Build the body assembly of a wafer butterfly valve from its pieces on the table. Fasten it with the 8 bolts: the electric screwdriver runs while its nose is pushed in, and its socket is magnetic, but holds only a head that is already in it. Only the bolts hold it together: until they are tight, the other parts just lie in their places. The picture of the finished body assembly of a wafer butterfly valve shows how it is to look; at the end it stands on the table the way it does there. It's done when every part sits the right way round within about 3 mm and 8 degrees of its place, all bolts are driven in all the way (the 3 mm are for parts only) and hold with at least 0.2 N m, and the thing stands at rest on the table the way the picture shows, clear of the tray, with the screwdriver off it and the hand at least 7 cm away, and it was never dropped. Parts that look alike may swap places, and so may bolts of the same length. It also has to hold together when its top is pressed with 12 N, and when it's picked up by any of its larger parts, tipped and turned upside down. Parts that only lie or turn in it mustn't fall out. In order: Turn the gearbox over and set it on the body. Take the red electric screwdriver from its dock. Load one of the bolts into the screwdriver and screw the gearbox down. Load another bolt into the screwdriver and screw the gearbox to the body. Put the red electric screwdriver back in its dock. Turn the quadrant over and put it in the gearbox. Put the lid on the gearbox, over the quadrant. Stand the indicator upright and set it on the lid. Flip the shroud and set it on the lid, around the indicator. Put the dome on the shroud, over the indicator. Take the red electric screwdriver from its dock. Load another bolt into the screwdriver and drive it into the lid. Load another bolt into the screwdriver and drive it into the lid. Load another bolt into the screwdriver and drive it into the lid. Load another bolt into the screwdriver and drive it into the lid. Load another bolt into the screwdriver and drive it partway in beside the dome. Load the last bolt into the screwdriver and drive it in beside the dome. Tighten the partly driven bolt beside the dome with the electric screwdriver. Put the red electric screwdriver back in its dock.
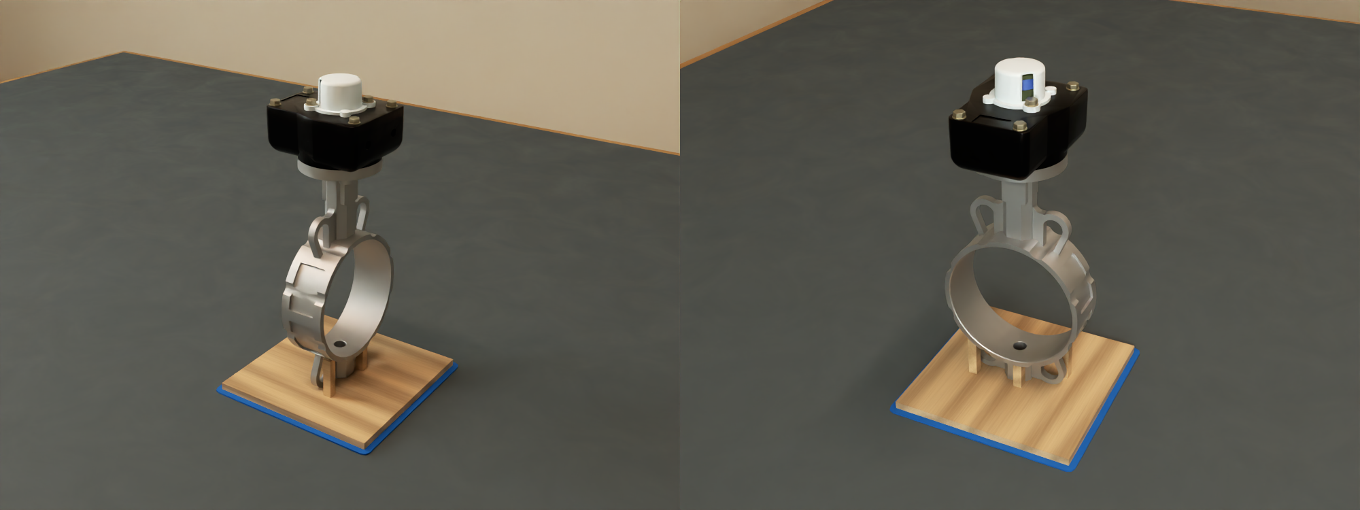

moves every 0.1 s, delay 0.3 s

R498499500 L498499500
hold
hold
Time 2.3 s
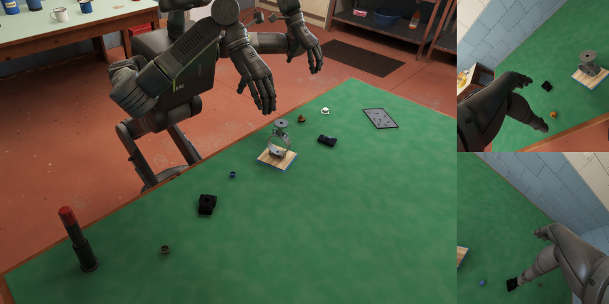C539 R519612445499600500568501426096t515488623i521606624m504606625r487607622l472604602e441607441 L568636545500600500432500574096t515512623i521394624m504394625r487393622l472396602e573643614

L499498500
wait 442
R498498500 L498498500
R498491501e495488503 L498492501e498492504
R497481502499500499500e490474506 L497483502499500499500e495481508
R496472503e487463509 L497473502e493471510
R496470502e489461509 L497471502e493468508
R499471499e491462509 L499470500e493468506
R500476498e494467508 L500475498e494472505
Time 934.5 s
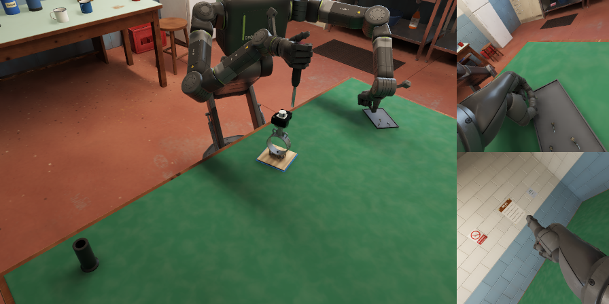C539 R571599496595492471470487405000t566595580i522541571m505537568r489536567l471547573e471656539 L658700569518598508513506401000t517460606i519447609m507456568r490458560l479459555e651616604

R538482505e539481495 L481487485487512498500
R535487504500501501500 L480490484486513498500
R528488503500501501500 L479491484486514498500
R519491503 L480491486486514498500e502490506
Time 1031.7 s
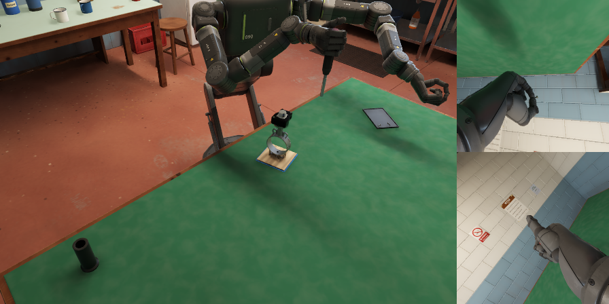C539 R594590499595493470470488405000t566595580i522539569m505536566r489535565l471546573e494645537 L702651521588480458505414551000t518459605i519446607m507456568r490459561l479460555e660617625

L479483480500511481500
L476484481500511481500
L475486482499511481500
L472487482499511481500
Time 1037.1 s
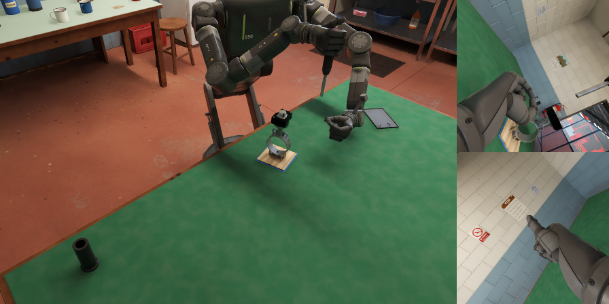C539 R594590499595493470470488405000t566595580i522539569m505536566r489535565l471546573e495645537 L587667496407469479477501597000t518459605i519447607m507456568r490459561l479460555e635636588

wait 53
Li500502499
hold
hold
Lt500499500i500501499
hold
hold
hold
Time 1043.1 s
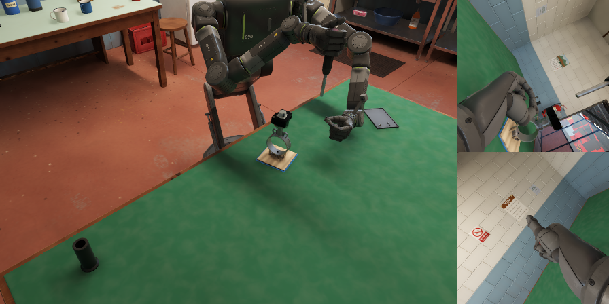C539 R594590499595493470470488405000t566595580i522539569m505536566r489535565l471546573e495645537 L587667496407469479477501597000t518460605i519447607m507456568r490459561l479460555e635636588

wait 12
R502502499500502501500
R507507496500505501500
R513513492500509501500
R516516489500513500500e525502509 L499499501
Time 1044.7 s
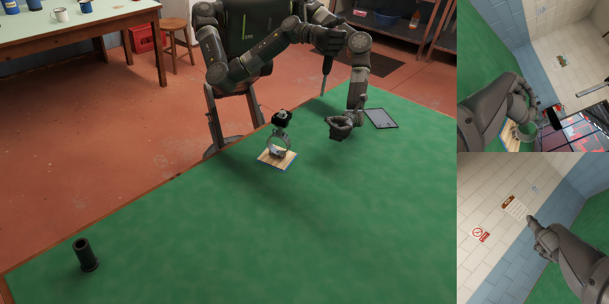C539 R594590499595493470470488405000t566595580i522539569m505536566r489535565l471546573e495645537 L587667496407469479477501597000t518459606i519447607m507456568r490459561l479460555e635636588

R516520490500515500500e523497506
R512523491500515501500e518490502
R507525493500512501500e509490499
R503525496500507500500e501493498
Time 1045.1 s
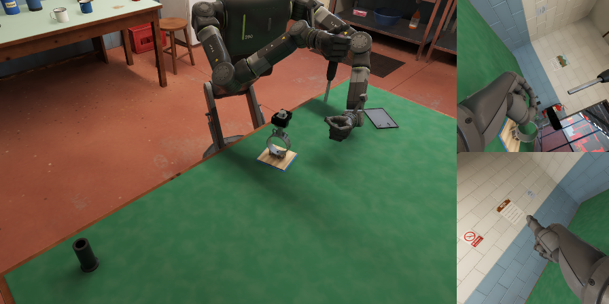C539 R599595495591494460459488410000t566595580i522539569m505536566r489535565l471546573e501646540 L587667496407469479477501597000t518459606i519447607m507456568r490459561l479460555e635636588

R500520499500503500500
R498512500
R499508500
R499504500e499500500
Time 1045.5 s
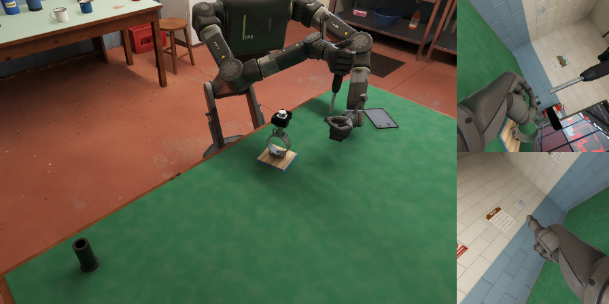C539 R603606491584493445445488417000t566595580i522539569m505536565r489535565l471546573e506644540 L587667496407469479477501597000t518459606i519447607m507456568r490459561l479460555e635636588

R499502501501500501500 L499498501
hold
hold
hold
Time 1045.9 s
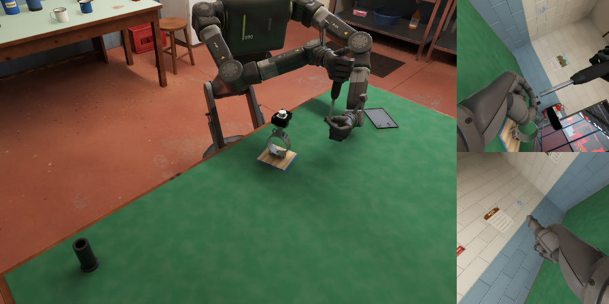C539 R603611491583493445444488418000t566595580i522539569m505536565r489535565l471546573e505645541 L587667496407469479477501597000t518459606i519447607m507456568r490459561l479460555e635636588

hold
Li500501500
hold
hold
hold
